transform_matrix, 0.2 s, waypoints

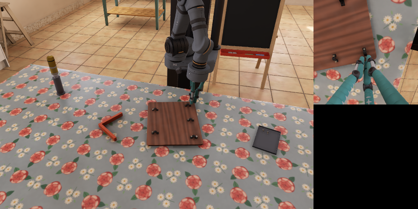R 407 133 44, 2 -7 -100, -67 -74 3, 9. Base. Camera 1396 269 766, -76 -25 -60, -31 95 -1
matrix: 0.745 -0.667 0.024 0.407 -0.665 -0.744 -0.068 0.133 0.063 0.035 -0.997 0.044; gripper: 0.009
base: 0.000 0.000 0.000

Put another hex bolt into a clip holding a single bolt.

matrix: 0.744 -0.667 0.029 0.406 -0.664 -0.744 -0.075 0.133 0.072 0.037 -0.997 0.032; gripper: 0.008
